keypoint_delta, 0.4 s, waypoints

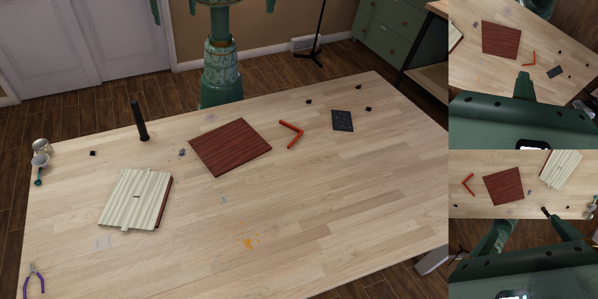R -158 409 928, 0 100 0, -85 0 -53, 110. L 155 454 1073, 0 100 0, 85 0 53, 0. Base. Camera 1030, -1 74 67, 100 1 0

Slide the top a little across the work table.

R500626499501501501501501501 L499626501
